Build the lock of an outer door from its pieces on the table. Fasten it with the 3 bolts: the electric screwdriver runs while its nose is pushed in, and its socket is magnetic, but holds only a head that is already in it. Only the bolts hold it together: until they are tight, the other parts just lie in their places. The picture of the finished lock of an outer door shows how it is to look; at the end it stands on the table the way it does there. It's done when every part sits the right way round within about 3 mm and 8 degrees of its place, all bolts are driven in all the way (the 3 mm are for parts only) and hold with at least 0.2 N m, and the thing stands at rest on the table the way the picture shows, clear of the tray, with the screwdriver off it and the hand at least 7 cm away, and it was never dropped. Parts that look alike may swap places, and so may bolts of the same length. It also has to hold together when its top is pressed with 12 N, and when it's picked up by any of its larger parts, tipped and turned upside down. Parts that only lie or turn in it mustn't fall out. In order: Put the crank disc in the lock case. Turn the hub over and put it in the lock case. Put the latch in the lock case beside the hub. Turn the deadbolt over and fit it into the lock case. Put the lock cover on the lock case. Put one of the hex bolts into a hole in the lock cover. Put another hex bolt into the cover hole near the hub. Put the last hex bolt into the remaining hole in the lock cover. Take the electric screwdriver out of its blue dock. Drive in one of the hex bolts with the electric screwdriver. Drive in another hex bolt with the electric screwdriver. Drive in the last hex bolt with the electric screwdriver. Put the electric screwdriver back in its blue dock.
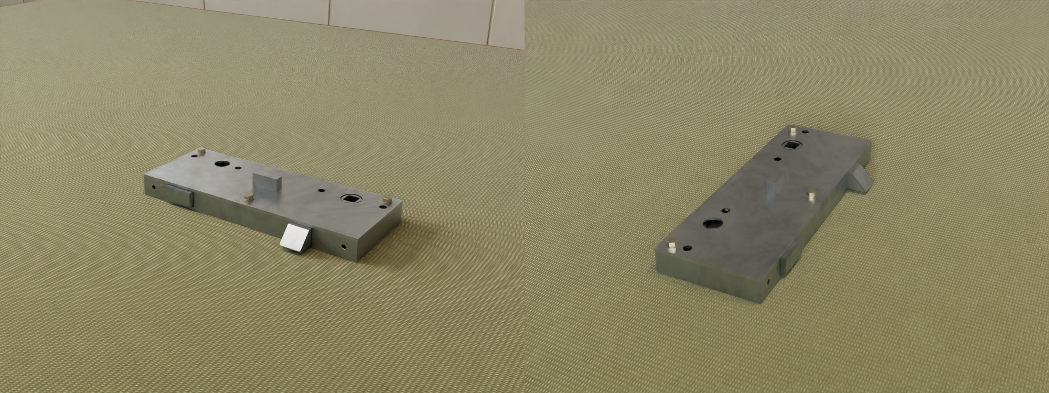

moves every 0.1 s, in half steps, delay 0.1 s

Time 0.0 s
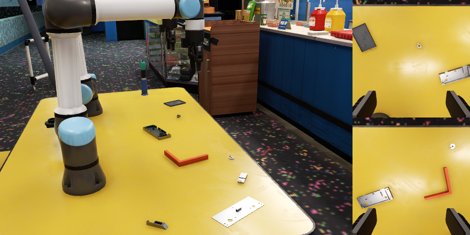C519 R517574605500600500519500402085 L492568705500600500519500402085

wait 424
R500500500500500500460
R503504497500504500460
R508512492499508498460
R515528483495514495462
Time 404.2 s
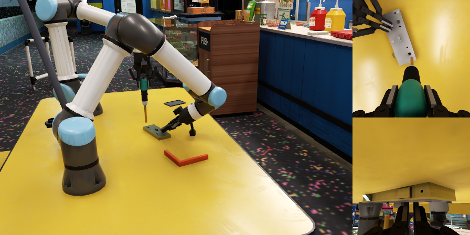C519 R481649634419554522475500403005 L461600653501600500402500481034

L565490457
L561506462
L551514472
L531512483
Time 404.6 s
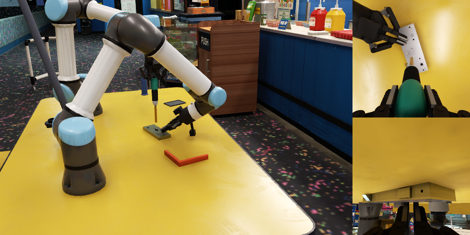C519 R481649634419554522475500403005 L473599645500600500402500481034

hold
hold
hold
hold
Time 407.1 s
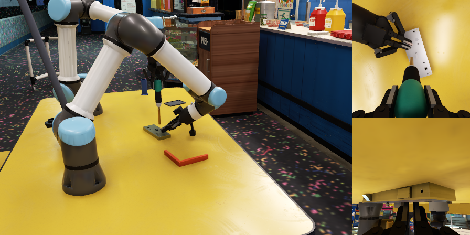C519 R481649634419554522475500403005 L476600644500600500402500481034

hold
hold
hold
hold
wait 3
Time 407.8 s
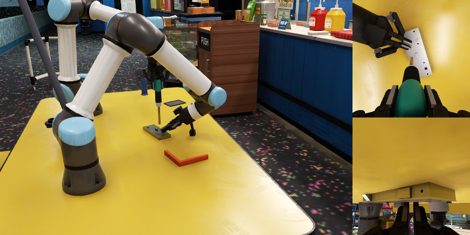C519 R481649634419554522475500403005 L476600644500600500402500481034

hold
L500500500
L500502502
L501504502
L503510505
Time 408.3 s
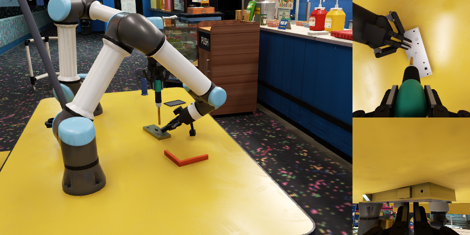C519 R481649634419554522475500403005 L476601644500600500402500481034

L503514505
L503514505
L501512502
L501510502
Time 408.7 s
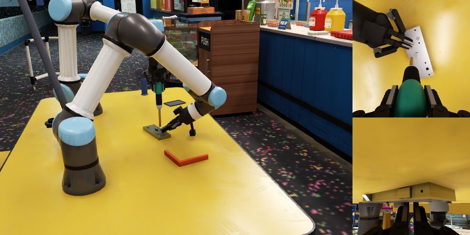C519 R481649634419554522475500403005 L477604645500600500402500481034

L500506500
L500504500
L500502500
hold
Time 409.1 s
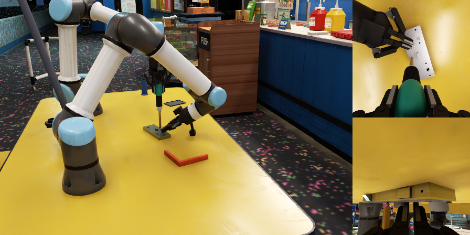C519 R481649634419554522475500403005 L477605645500600500402500481034

hold
hold
hold
hold
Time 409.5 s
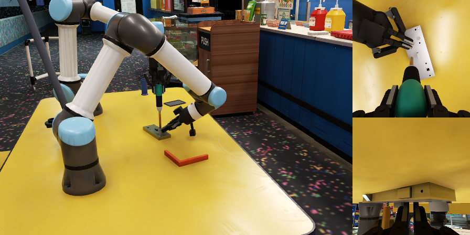C519 R481649634419554522475500403005 L477605645500600500402500481034

L500500500
hold
hold
hold
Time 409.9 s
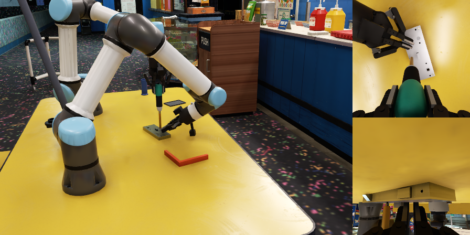C519 R481649634419554522475500403005 L477606645501600500402500481034

L498500500
L498500501
hold
hold
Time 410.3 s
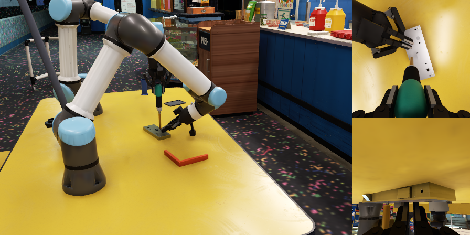C519 R481649634419554522475500403005 L476606645501600500402501481034

L500500500
hold
hold
hold
L500500500
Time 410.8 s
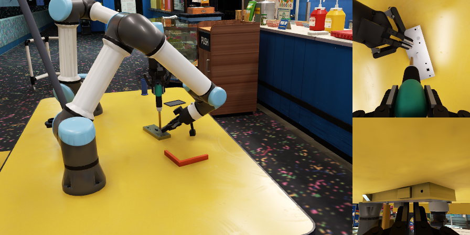C519 R481649634419554522475500403005 L477606645501600500402501481034

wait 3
L500502500
L500506500
L500508500
L500508500
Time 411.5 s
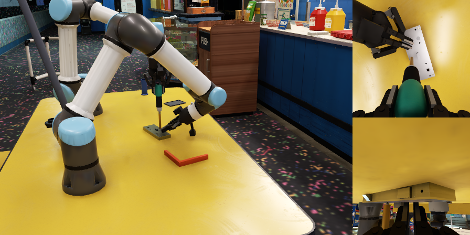C519 R481649634419554522475500403005 L477606645501600500402501481034

hold
L502508500
hold
L500508502
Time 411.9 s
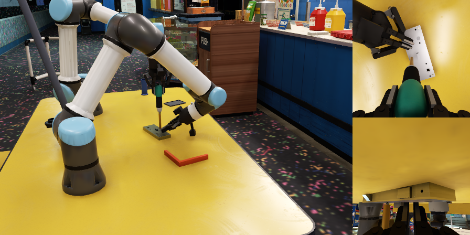C519 R481649634419554522475500403005 L477607645500600500402500481034

hold
L498508501
L498508500
hold
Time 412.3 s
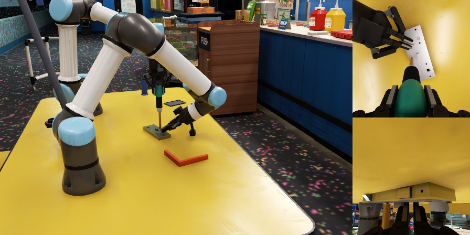C519 R481649634419554522475500403005 L477607645500600499402500481034

L499508498
L499510498
L500510498
L502508500
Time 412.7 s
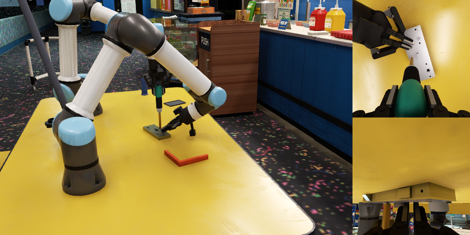C519 R481649634419554522475500403005 L477607645501600500402501481034

hold
L500508502
hold
hold
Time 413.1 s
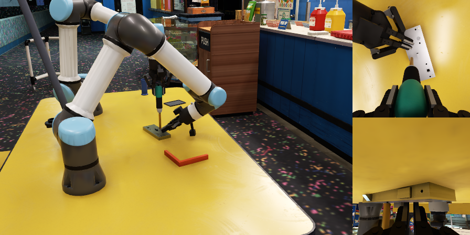C519 R481649634419554522475500403005 L477607645500600500402500481034

hold
L500510500
hold
hold
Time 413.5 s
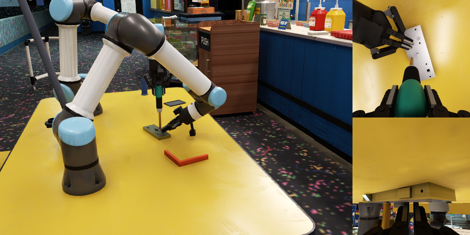C519 R481649634419554522475500403005 L477608645500600500402500481034

hold
hold
hold
hold
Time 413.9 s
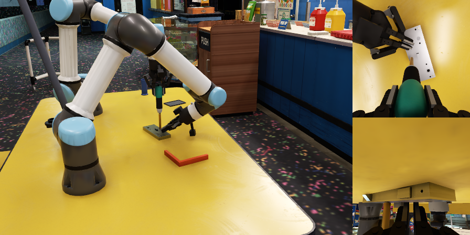C519 R481649634419554522475500403005 L477608645500600500402500481034

hold
hold
L498510500
hold
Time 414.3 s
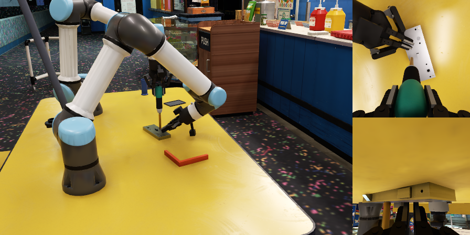C519 R481649634419554522475500403005 L477608645500600500402500481034

L500508502
hold
hold
hold
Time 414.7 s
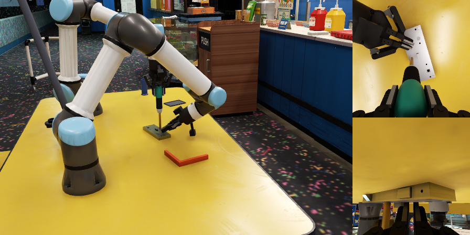C519 R481649634419554522475500403005 L477608645500600500402500481034

hold
hold
hold
hold
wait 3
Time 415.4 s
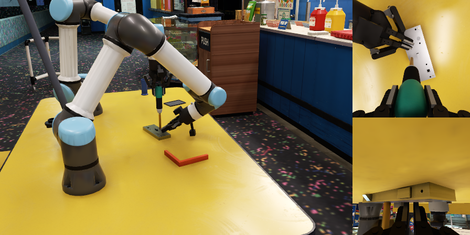C519 R481649634419554522475500403005 L477608645500600500402500481034

hold
hold
hold
hold
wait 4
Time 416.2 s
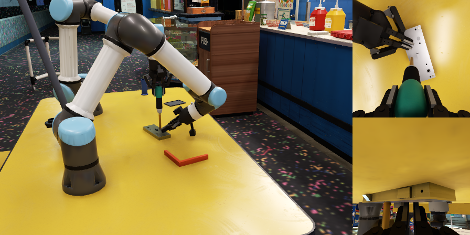C519 R481649634419554522475500403005 L477608645500600500402500481034

hold
hold
hold
hold
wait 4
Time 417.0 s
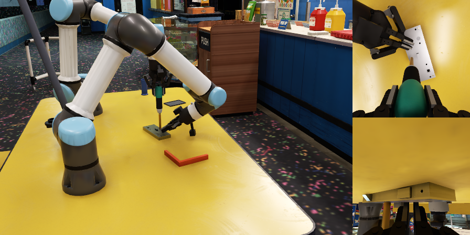C519 R481649634419554522475500403005 L477608645500600500402500481034

hold
hold
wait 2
L498504500
L500498500
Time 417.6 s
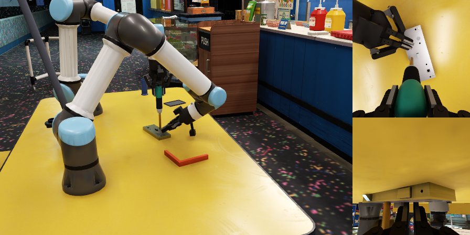C519 R481649634419554522475500403005 L477608645500600500402500481034

L500490502
L499478504
L499456506
L496444517
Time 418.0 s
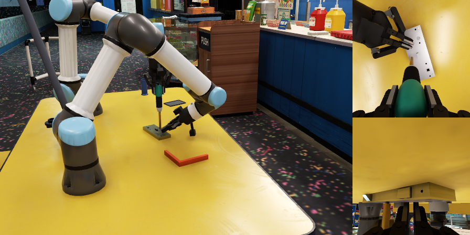C519 R481649634419554522475500403005 L477606646501600500402500481034

L490450547
R498504500 L486460573
R498500501 L483470591
R500490500 L481478598
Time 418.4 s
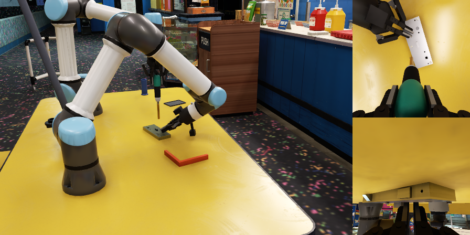C519 R481649634419554522475500403005 L475595655501600499402501481034

R503474497 L483482601
R513458489 L483482599
R528444480 L484480597
R542434473 L483478601
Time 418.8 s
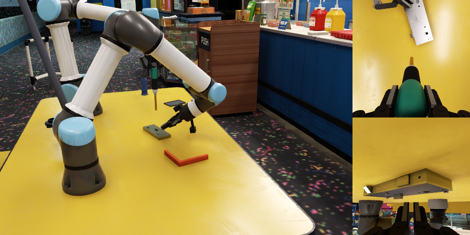C519 R482644633419555522475500403005 L471591676501600499402500481034

R551432470 L484480603
R558434467 L484482603
R563440464 L484480605
R555452469 L482480603
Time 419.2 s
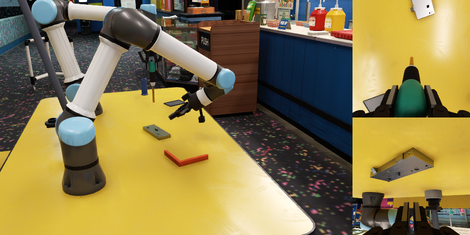C519 R493629627420555522474501403005 L467587699501600499402500481034

R543464478 L480480604
R526478488 L477482606
R511492497 L479482606
L480482611
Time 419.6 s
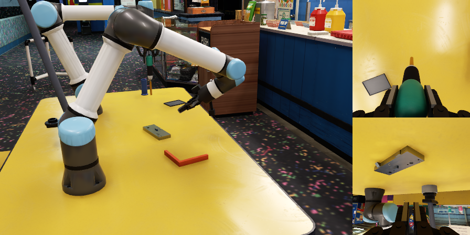C519 R502621622420555522474501403005 L462583721501600499402500481034

L483486607
R500500500 L487488602
L486492597
L485494599
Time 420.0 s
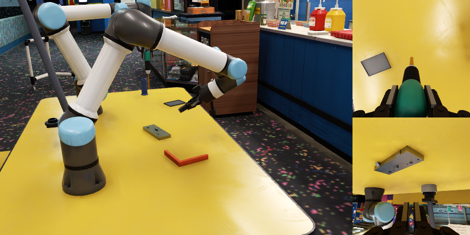C519 R503621621419555522475500403005 L458581744500600499402500481034

L487496602
L487494602
L485494601
L483492601
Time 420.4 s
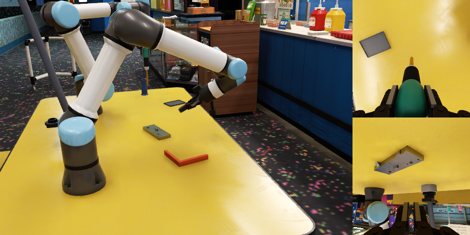C519 R503621621419555521475500403005 L455580766500600500402500481034

L484490603
L486490604
L484494603
L482496603
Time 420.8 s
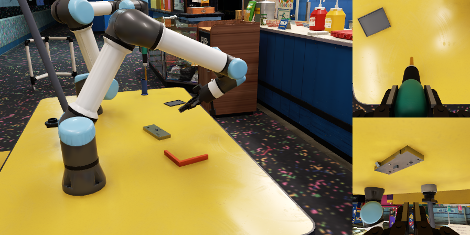C519 R503621621419555521475500403005 L452578788500600500402500481034

L480498602
L480500602
L483502599
L487506585
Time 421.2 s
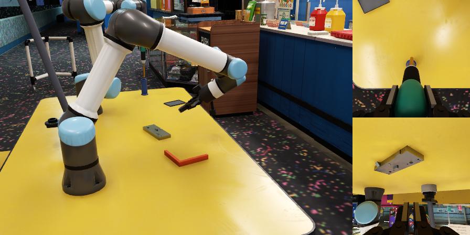C519 R503621621419555521475500403005 L447578811500600500402500481034

L493516554
L498520526
hold
hold
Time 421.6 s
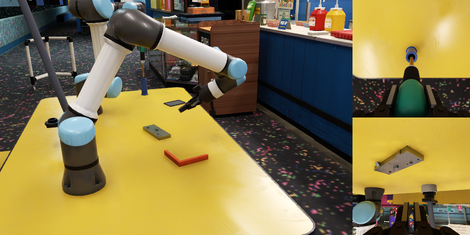C519 R503621621419555521475500403005 L445581824500600500402500481034

hold
hold
L500498500
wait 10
L500500500
L500504500
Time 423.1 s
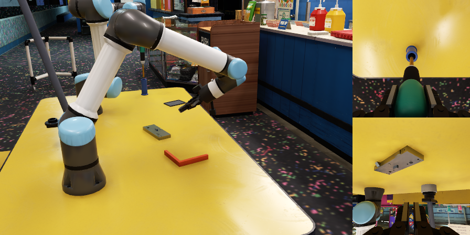C519 R503621621419555521475500403005 L445581824500600500402500481034

L500512500
L499526498
L499538498
L499548498
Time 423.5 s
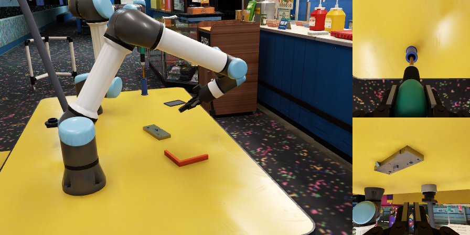C519 R503621621419555521475500403005 L445585824500600500402500481034

L500556500
L500560500
L500560500
L500552498
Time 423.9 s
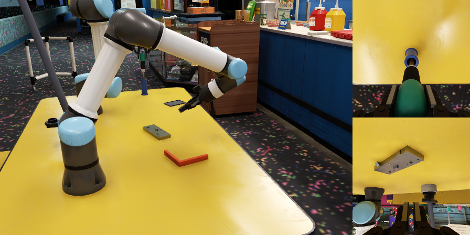C519 R503621621419555521475500403005 L445597824500600500402500481034

L500542498
L500530500
L500522500
L500514500
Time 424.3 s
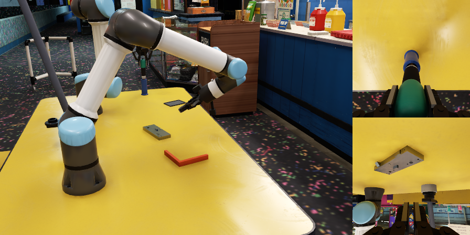C519 R503621621419555521475500403005 L445607823500600500402500481034

L500510500
hold
L500502500
hold
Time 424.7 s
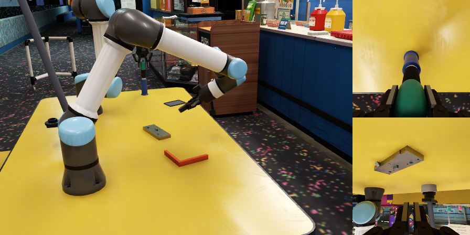C519 R503621621419555521475500403005 L445610823499600500402499481034

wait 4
R500500500500500500540 L500502500500500498524
R500500500500500500540
R500500500500500500540 L500502500500500500500
R500500500500500500511
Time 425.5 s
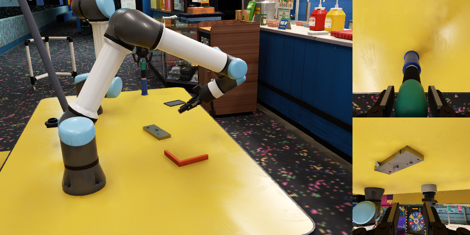C519 R503621621419555521475500403047 L445610823500600500402500481060

L500500500
L500496500
L502488499
L502474499
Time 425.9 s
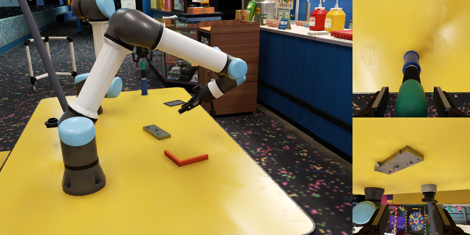C519 R503621621419555521475500403058 L445610823500600500402500481058

L502460500
L501444502
L502436500
L500436500
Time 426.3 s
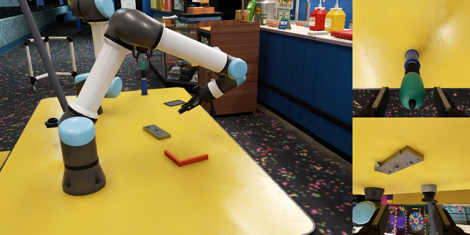C519 R503621621419555521475500403058 L446601824500600501402500481058

L500442500
L500458502
L500472502
hold
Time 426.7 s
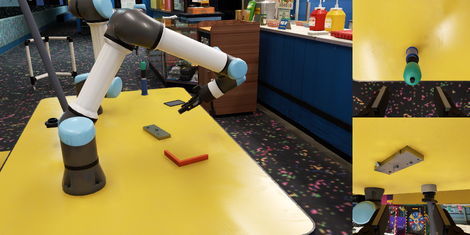C519 R503621621419555521475500403058 L446589823500600501402500481058

hold
hold
L500500500
hold
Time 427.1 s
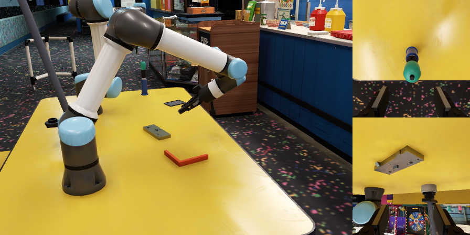C519 R503621621419555521475500403058 L446587824500600500402500481058

hold
hold
hold
hold
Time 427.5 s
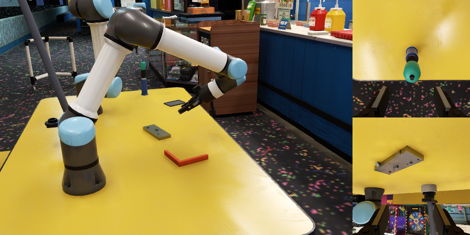C519 R503621621419555521475500403058 L446587824500600500402500481058

hold
hold
hold
hold
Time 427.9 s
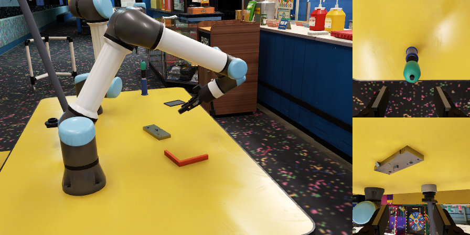C519 R503621621419555521475500403058 L446587824500600500402500481058

done
